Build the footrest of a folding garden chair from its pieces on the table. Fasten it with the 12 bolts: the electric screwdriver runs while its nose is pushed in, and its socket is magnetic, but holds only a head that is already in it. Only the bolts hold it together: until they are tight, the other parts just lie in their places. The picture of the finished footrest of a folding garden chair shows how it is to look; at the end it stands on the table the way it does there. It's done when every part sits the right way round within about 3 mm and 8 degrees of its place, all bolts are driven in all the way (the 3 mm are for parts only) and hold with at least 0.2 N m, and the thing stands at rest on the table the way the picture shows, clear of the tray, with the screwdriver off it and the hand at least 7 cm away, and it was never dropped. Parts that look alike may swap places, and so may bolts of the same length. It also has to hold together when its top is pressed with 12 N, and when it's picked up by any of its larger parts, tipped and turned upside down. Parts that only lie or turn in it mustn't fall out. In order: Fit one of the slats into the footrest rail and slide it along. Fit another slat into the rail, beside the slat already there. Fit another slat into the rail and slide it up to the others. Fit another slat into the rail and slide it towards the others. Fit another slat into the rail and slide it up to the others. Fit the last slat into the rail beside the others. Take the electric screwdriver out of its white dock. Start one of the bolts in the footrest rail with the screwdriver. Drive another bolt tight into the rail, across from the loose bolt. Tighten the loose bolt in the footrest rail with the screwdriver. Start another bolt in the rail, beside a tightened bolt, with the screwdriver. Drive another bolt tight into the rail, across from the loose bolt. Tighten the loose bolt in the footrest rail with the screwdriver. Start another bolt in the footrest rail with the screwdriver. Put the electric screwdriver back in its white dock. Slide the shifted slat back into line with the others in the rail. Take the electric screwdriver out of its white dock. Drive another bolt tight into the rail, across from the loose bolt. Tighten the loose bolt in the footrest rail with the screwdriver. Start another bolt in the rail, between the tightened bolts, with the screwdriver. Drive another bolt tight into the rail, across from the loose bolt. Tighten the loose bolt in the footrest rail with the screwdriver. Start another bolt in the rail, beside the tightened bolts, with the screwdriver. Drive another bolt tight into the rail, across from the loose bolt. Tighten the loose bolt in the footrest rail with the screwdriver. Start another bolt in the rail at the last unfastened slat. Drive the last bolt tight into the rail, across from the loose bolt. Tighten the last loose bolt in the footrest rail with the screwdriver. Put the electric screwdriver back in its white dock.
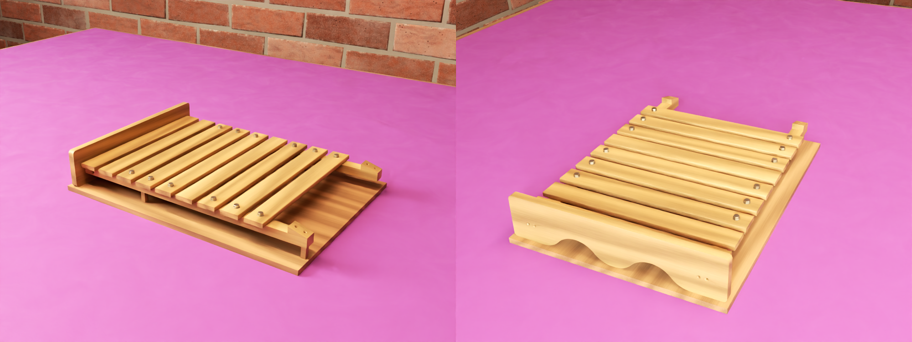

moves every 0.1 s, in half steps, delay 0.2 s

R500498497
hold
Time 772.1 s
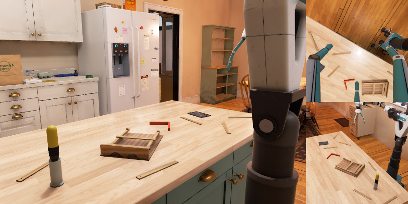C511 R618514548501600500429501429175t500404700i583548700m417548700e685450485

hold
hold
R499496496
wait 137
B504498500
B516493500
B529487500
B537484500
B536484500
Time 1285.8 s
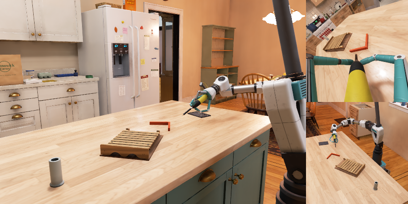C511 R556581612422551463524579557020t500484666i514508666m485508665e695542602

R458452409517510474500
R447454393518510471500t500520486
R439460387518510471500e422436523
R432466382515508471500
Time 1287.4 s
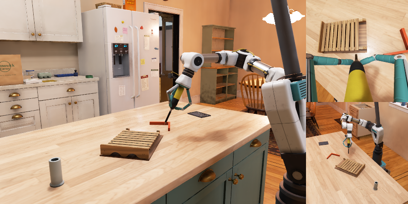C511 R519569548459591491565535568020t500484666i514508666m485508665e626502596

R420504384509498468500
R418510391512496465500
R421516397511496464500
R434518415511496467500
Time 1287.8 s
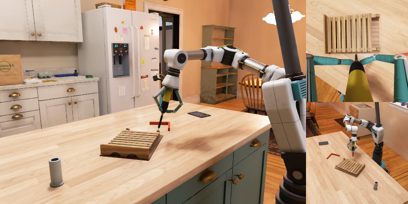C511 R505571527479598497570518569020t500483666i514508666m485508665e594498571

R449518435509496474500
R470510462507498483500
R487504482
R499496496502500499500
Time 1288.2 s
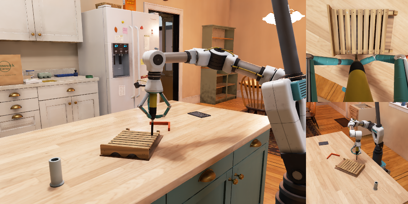C511 R496574514496600502570501572020t500483666i514508666m485508665e579502553

hold
hold
hold
hold
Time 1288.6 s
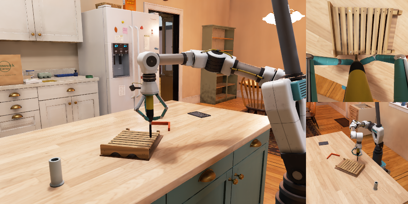C511 R495575512500600503569498572020t500483666i514508666m485508665e576504547

hold
Rm524482479
hold
R502496499i478487484m524482480
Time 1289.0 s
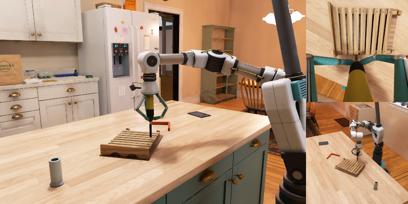C511 R495575512500600503569498572020t500483666i514508666m485508665e576504547

hold
hold
Rt500521486
hold
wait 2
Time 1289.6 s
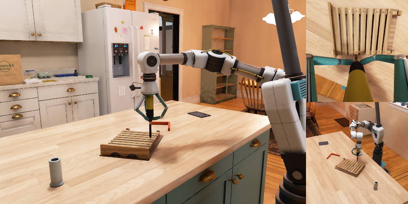C511 R494575512500600503569498572020t500483666i514508666m485508665e576504547

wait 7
R502496499
R500498500
R499502498
R497506500
R496508501
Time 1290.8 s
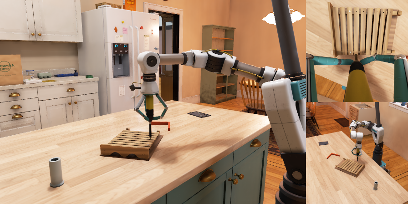C511 R494575513500600503569498572020t500483666i514508666m485508665e576504547

R496508501
R496510501
R497508500
R500506500
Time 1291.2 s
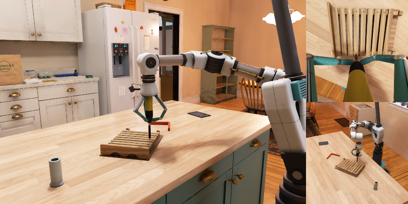C511 R493577513500600503569498572020t500483666i514508666m485508665e575505547

R502504499
hold
R503500500
R503500500
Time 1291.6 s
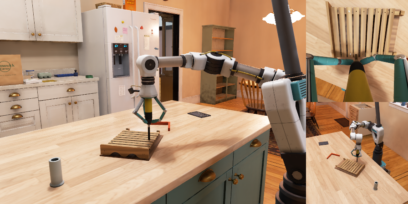C511 R493579513500600503569498572020t500483666i514508666m485508665e575506547

hold
hold
R503498497
R503500497
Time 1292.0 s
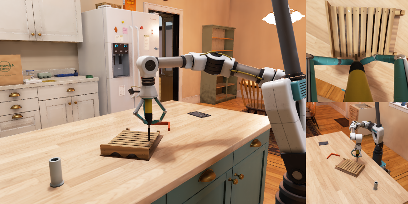C511 R493580513500600503569498572020t500483666i514508666m485508665e575506547

R502502499
R503502500
Ri479487484
R503500500
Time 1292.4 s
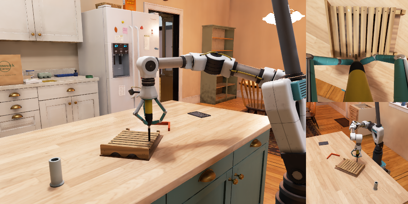C511 R493580513500600503569498572020t500483666i514508666m485508665e575507547

hold
R502500499
R502500499
R503502497
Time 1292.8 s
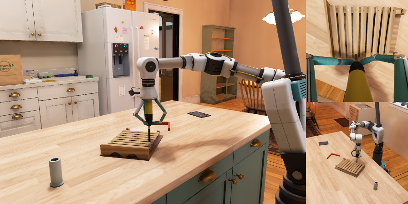C511 R493581513500600503569498572020t500483666i514508666m485508665e575507547

hold
R502496499m524483480
hold
hold
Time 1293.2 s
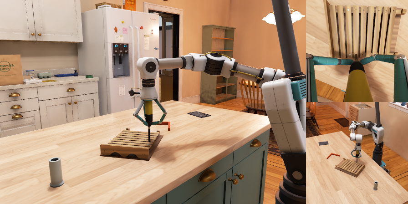C511 R493581513500600503569498572020t500483666i514508666m485508665e575507548

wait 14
R502496496
hold
R505498496
hold
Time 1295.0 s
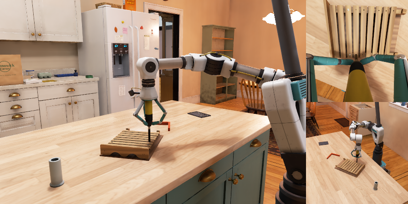C511 R493581513500600503569498572020t500483666i514508666m485508665e575507547

R506496498
hold
R503498497
R502498499
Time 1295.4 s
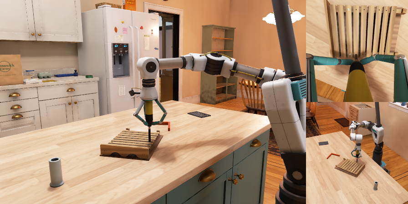C511 R494581513500600503569498572020t500483666i514508666m485508665e575507548

R499498498
hold
R500496500
R500496500
hold
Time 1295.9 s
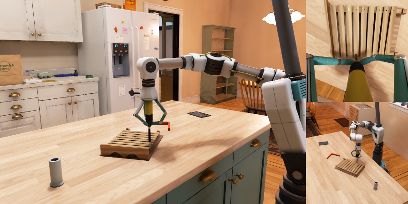C511 R493581513500600503569498572020t500483666i514508666m485508665e575507547

hold
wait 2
Re495524507
hold
hold
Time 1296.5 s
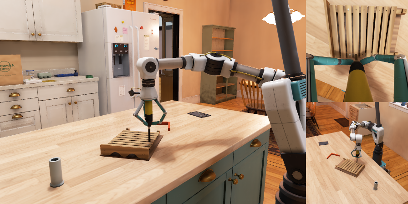C511 R493581513500600503569498572020t500483666i514508666m485508665e575508548

hold
hold
hold
hold
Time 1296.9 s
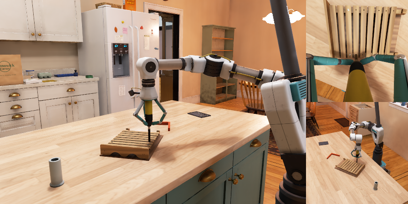C511 R493581513500600503569498572020t500483666i514508666m485508665e574510548

hold
hold
hold
hold
hold
hold
Rt500521485
hold
Ri479487485
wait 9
R504496499
hold
hold
hold
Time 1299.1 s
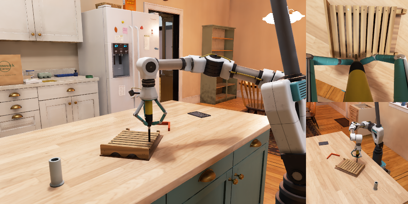C511 R493581513500600503569498572020t500483666i514508666m485508665e574509549

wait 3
Rm524482479
R502498499
R502500499
R502504499
R502508499
hold
hold
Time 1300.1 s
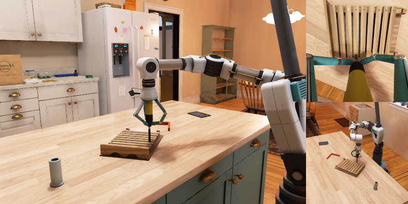C511 R493581513500600503569498572020t500483666i514508666m485508665e574510549

hold
hold
R502506499
hold
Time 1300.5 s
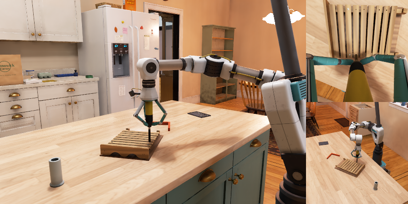C511 R493582513500600503569498572020t500483666i514508666m485508665e574510549

hold
R502504499
hold
hold
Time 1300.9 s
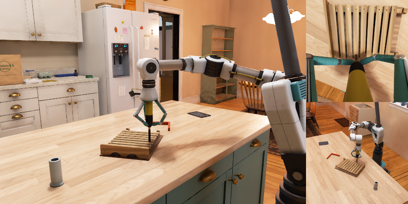C511 R493582513500600503569498572020t500483666i514508666m485508665e574510549

R502504499500500500500
hold
hold
hold
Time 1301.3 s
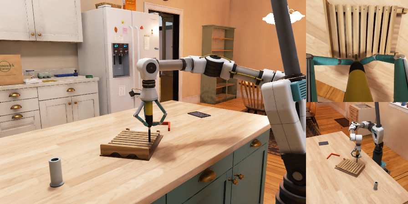C511 R493582513499600503569499572020t500483666i514508666m485508665e574510549

hold
hold
Re496522501
R502502499
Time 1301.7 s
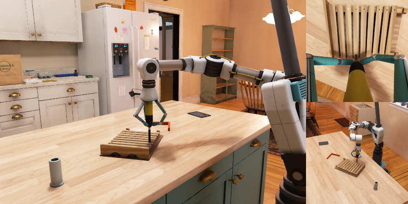C511 R493582513499600503569499572020t500483666i514508666m485508665e574510549

R502498499
R502496499
R502496499
hold
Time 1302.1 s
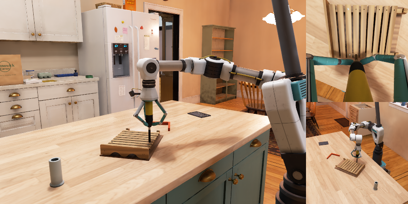C511 R493582513499600503569499572020t500483666i514508666m485508665e574512549

hold
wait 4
R503498497501500502500
R506498492508500506500
R509498486515500511500
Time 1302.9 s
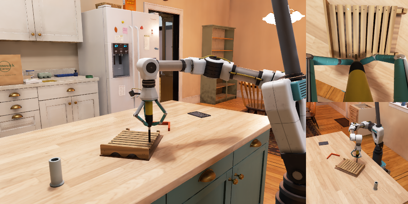C511 R493582513499600503569498572020t500483666i514508666m485508665e574512550

R512498484520500514500
R513500481522500513500
R514500483522500513500
R513502481523500514500
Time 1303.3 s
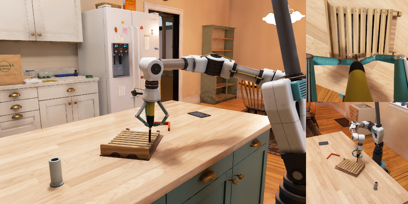C511 R495582512493599513570496572020t500483666i514508666m485508665e575508550

R514502483522500516500i479488485
R513502481522500516500
R513504481523500514500
R513506481523500514500
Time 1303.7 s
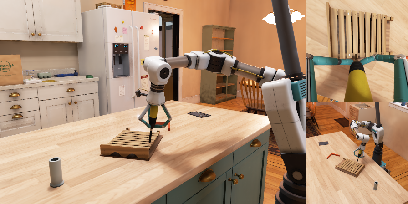C511 R496582510485596523570494571020t500483666i514508666m485508665e576504548

R513506481523500514500
R512506484520500514500
R509500486
R506494492t500521486
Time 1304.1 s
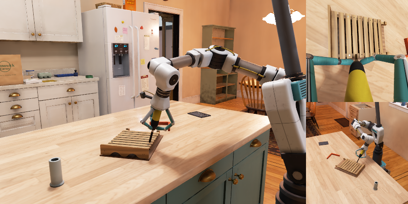C511 R497583508476590537571490570020t500483666i514508666m485508665e576498542

R508486493
R513480494
R519476491
R520476493
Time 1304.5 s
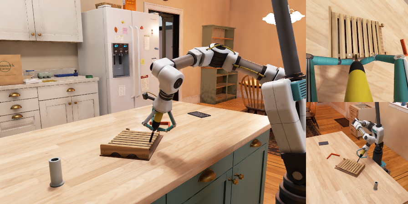C511 R498582507474588540571489570020t500483666i514508666m485508665e576497541

R516482494
hold
hold
hold
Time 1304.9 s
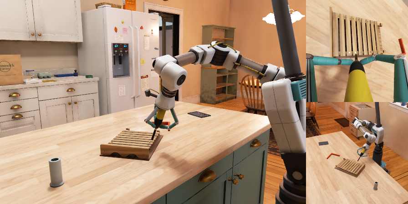C511 R500579506474588540571490570020t500483666i514508666m485508665e577495541

hold
Ri480487485
hold
Rm525483480
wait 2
Rm525483479
hold
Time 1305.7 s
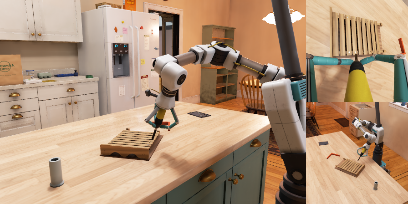C511 R501579506474588540571490570020t500483666i514508666m485508665e577495541

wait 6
R502490499
R502478499
R502468499
R502466499
R502472499
hold
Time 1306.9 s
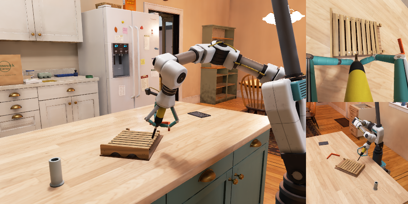C511 R501577506474588540571490570020t500483666i514508666m485508665e578494541

hold
hold
hold
hold
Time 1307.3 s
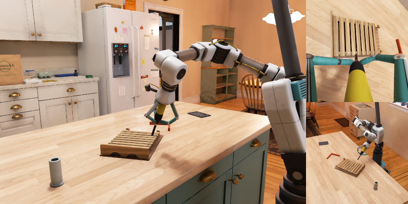C511 R500574506474588540571490570020t500483666i514508666m485508665e578492541

hold
B500499500
B502492500
B505481500
R507494505 B509468500
R513490512498500501500 B512457500
B514448500
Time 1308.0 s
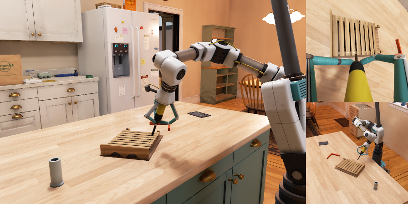C511 R501575509475588540571488570020t500483666i514508666m485508665e583492549

B515442500
B517440500
B517440500
B517441499
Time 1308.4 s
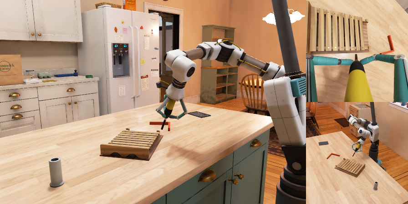C511 R515573530474588540571490569020t500483666i514508666m485508665e593492566

Ri479488485 B516443499
B514447500
B512454500
B510463500
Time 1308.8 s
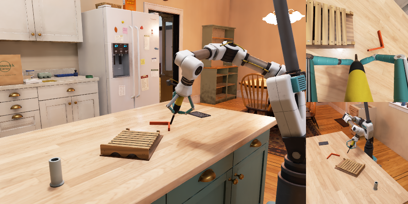C511 R527574554475588540571489570020t500483666i514508666m485508665e607493591

B507475499
B503489500
hold
hold
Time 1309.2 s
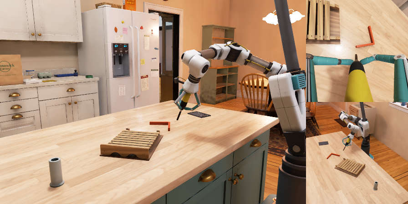C511 R537573569474588539571490570020t500483666i514508666m485508665e613493601

hold
hold
hold
hold
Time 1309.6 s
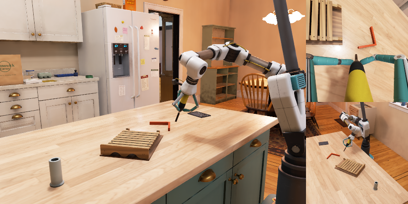C511 R532575564475588541571488570020t500483666i514508666m485508665e612492601

hold
hold
hold
hold
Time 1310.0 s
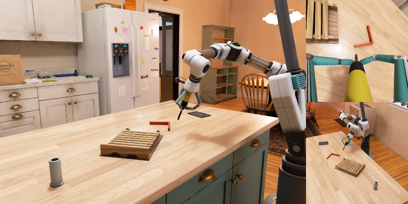C511 R538573570474588539571490570020t500483666i514508666m485508665e614492602

hold
Ri480488485
R512492508 B500500500
hold
